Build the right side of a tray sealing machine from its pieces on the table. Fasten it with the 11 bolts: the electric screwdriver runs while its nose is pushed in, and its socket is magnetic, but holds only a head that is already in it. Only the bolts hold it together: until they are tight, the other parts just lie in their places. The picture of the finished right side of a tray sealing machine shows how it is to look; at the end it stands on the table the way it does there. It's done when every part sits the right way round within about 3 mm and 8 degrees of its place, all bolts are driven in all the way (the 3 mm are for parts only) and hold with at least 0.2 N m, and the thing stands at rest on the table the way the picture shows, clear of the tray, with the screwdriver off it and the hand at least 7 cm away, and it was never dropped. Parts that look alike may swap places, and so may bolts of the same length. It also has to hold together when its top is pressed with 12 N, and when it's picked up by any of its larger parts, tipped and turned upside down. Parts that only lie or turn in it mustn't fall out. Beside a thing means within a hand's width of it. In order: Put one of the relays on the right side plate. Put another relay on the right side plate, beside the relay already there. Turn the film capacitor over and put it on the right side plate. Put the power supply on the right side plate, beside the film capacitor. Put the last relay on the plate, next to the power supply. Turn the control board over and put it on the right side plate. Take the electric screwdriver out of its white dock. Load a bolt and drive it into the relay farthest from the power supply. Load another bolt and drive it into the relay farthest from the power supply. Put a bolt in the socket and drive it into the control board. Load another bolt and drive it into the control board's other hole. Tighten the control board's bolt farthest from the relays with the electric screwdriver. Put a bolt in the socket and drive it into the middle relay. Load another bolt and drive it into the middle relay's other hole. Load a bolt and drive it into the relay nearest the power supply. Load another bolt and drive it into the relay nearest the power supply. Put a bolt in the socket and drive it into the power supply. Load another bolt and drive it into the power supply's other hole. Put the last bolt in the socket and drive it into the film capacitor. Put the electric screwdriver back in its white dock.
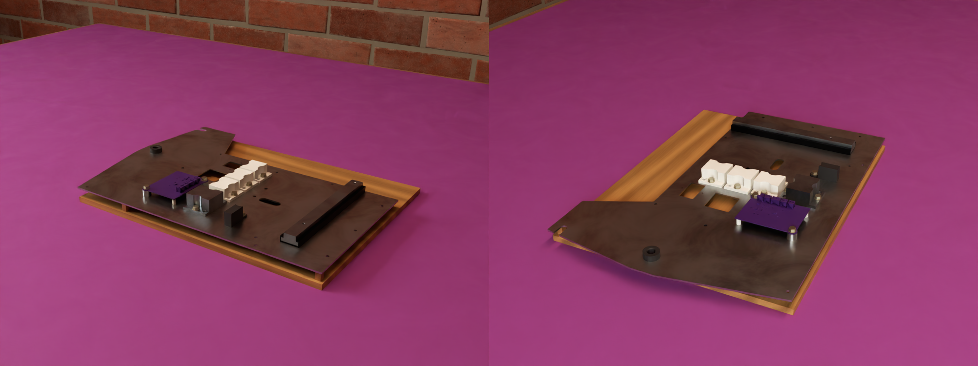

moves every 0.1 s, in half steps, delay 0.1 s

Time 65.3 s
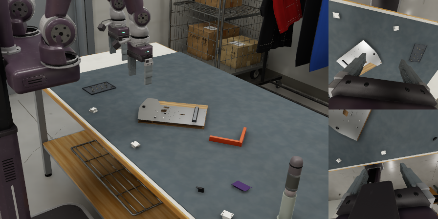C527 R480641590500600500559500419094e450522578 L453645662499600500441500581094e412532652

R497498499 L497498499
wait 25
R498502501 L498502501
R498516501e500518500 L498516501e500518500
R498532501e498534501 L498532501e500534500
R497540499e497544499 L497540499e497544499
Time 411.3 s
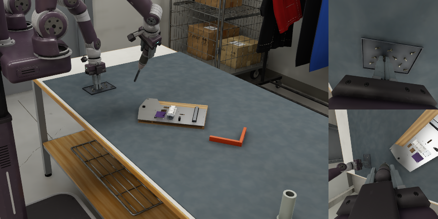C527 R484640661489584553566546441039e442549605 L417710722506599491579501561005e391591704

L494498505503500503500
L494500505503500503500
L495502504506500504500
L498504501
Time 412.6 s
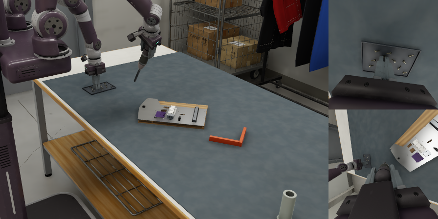C527 R483640661489584553566546441039e442549605 L416711723503600495579501561002e392591704

hold
hold
hold
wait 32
L497486499
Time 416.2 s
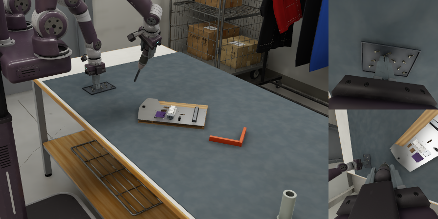C527 R483640661489584553566546441039e442549605 L416711723503600495579501561002e392591704

L497468499
L498448496500498500500
L499432494500496500500
L505444487495480498500
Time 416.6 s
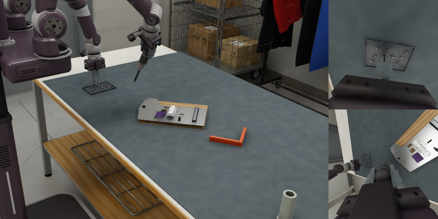C527 R483640661489584553566546441039e442549605 L416703723504600495579500562002e391585704

L514470478489458496500
L520490471485444496500
L521496475483442497500
L521498475482442495500
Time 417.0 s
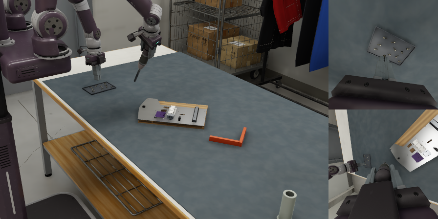C527 R484640661489584553566546441039e442549605 L420697718509599488550506586002e391578702

L521498473482442495500
L521498473481442498500
L521498473480444500500
L521496473478444501500
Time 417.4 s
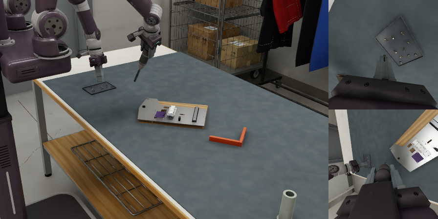C527 R483640661489584553566546441039e442549605 L424697713516597482514516598002e391579702

L521496473478444501500
L521496473477444502500
L520496471475444503500
L518496472476446505500
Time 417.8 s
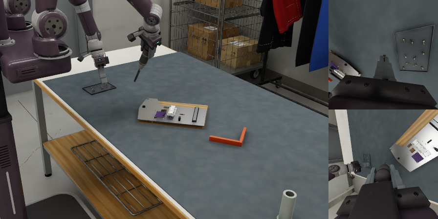C527 R484640661489584553566546441039e442549605 L429696707523594474472532590002e392580701

L518496472474446505500
L521496473472448506500
L521496475473448508500
L521496473471448509500
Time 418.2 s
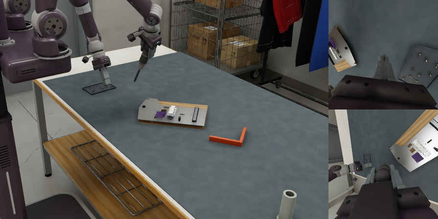C527 R483640661489584553566546441039e442549605 L435696701531589467434545559002e394581701

L520496471469450510500
L520496471469450510500
L519496474468450512500
L519496474466452513500
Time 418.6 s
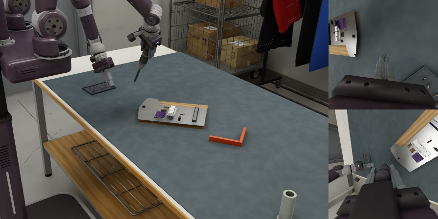C527 R484640661489584553566546441039e442549605 L439695696537584461415548523002e396583701

L519498474466452513500
L521496475466454513500
L521494475465454516500
R493504490 L519496474464456517500
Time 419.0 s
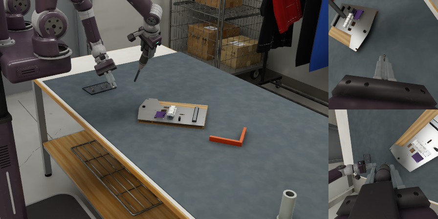C527 R484640661489584553566546441039e442549605 L444695690543578454410538480002e398585702

R487516482 L517496475464458517500
R478528481 L517494475464458517500
R469536486 L517496475464462519500
R464534499 L521502473472470515500
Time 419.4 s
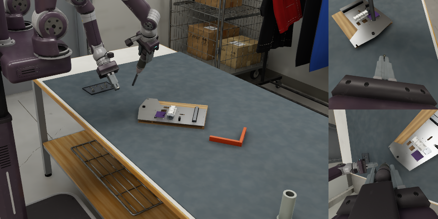C527 R480645658489584553566546441039e441550603 L448694685548571448419515444002e401588701

R465526516 L523510469478476510500
R472518520 L520514471485486507500
R480510518 L514512478
R489504509503500501500 L507508486500498500500
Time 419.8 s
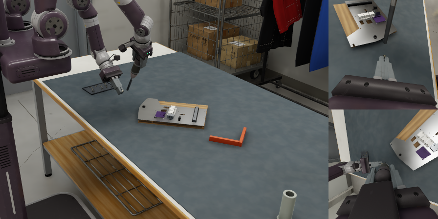C527 R474652661489584553566546441039e440553605 L453697679551567445427499431002e404592699

R495498503
hold
hold
hold
hold
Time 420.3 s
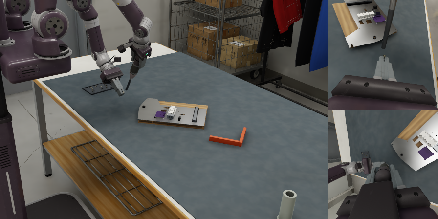C527 R473652662489584554566547441039e439554606 L454698678551567446428499431002e405594698

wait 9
R493498499
R484502499
R480506500
R486508502
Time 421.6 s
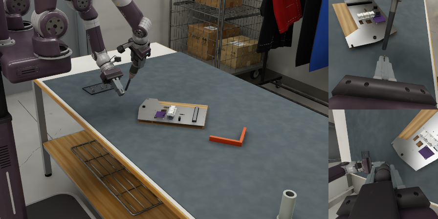C527 R472653662489584554566547441039e439554606 L454698678551567446428499431002e405594698

R492506502 L498496501
R495504503
R496502502
R496500500
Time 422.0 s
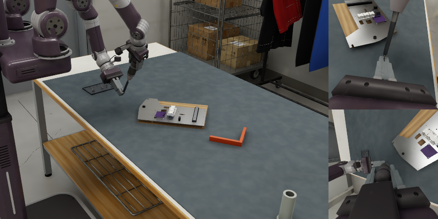C527 R470655663489584554566547441039e438555607 L454697678551567446428499431002e405593698

hold
hold
R497498499
hold
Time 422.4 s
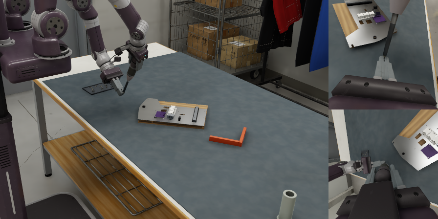C527 R470655663489584554566547441039e438555607 L454698678551567446428499431002e405593698

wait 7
R496498500
R496500502
R495504503
R495506503
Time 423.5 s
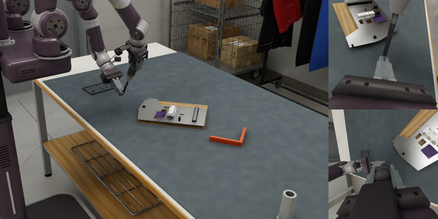C527 R470655663489584554566547441039e438555607 L454698678551567446428499431002e405593698

R495506503e509500509
R495504503
hold
hold
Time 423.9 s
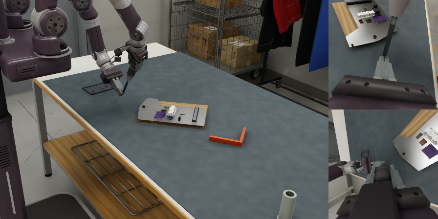C527 R470656664489584554566547441039e439555608 L454698678550568446428499431002e405593698

hold
R496500500
R497496497
R498494496
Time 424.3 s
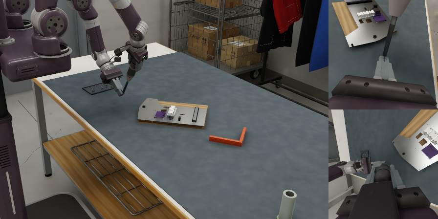C527 R470656664489584554566547441039e439555608 L454698678551568446428499431002e405593698

hold
hold
R496500500 L499496498499500498500
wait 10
R496502500
R495504503
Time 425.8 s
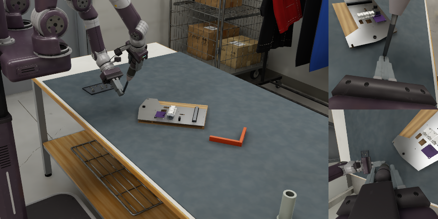C527 R470656663489583554566547441039e439555607 L454698678551567446428499431002e405594698

R495506503
R494504501
R494504501
hold
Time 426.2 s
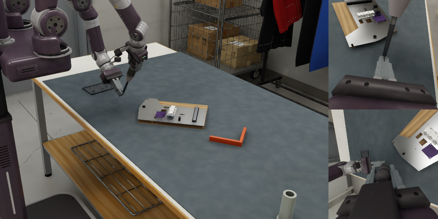C527 R470657664489584554566547441039e439555608 L454698678551567446428499431002e405594698

hold
R494500501
R496496500
R499494498
R499494498
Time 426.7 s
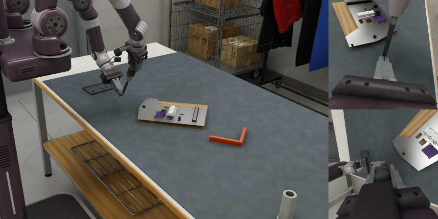C527 R470656663489584554566546441039e439554608 L454698678551567446428499431002e405594698

hold
hold
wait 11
R498490496
R503480492
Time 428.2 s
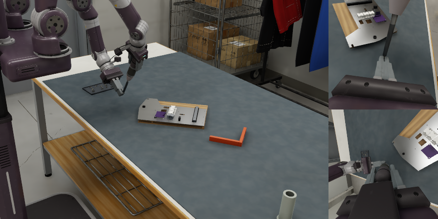C527 R470656663489584554566546441039e439554607 L454698678551567446428499431002e405593698

R507476492 L497498497499500498500
R508476494
R505484496 L497498497499500498500
L497500499
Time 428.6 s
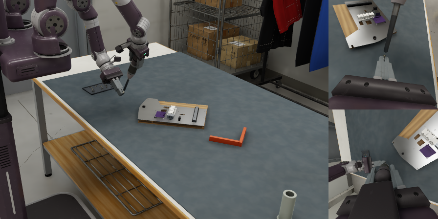C527 R471652662489584554566547441039e439552606 L454697677552566446428500431002e405594698

R497496499
hold
hold
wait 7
R497502499
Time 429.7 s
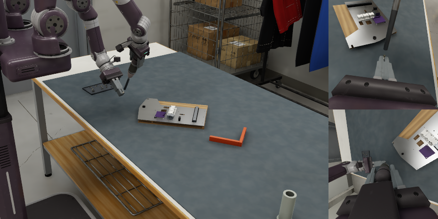C527 R472651662489584554566547441039e439552606 L454698677552566445428500431002e405594698

R494508501
R492510502 L499498498
R495508503
R495506503 L497496499
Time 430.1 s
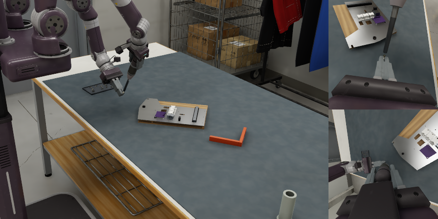C527 R471654662489584554566547441039e439553607 L454698677552566445428500431002e405594698

R495504503
hold
R496498500
hold
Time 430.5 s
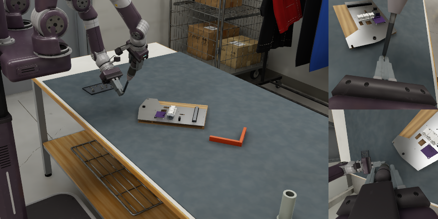C527 R470655663489584554566547441039e439554607 L454697677552566445428500431002e405594698

hold
R497498499
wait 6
R497496499
R499494498
R498494496
R498494496
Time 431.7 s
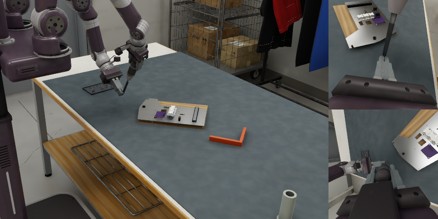C527 R470655663489584554566547441039e439554607 L454697677552566445428500431002e405594698

R497494497
R497498499
R497500499
hold
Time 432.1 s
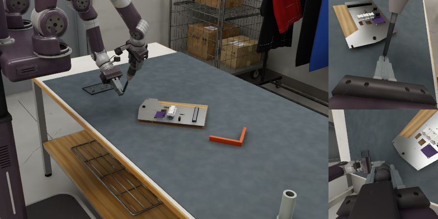C527 R470655663489584554566547441039e439554607 L454697677552566445428500431002e405594698

R497496499
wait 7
R497498499
hold
R496500502
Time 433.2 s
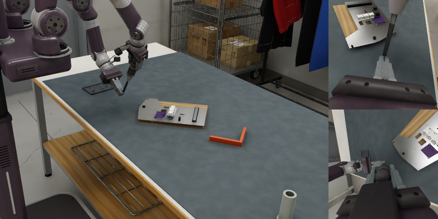C527 R470655663489583554566547441039e439554607 L454698677552566445428500431002e405594698

R495502503
R495504503
R495506503
R495504503
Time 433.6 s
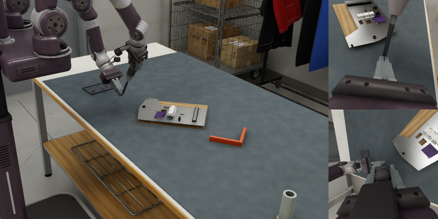C527 R470656663489584554566547441039e439554608 L453698678552566446428500431002e405594698

hold
hold
R496502500
R497500499
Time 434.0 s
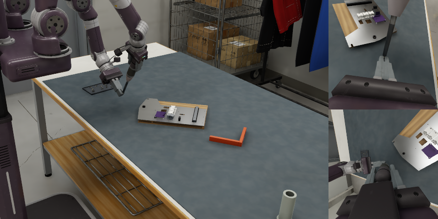C527 R469656663489584554566547441039e439555608 L453698678551567446428500431002e405594698

R497496499
R497496499
hold
R497498499
hold
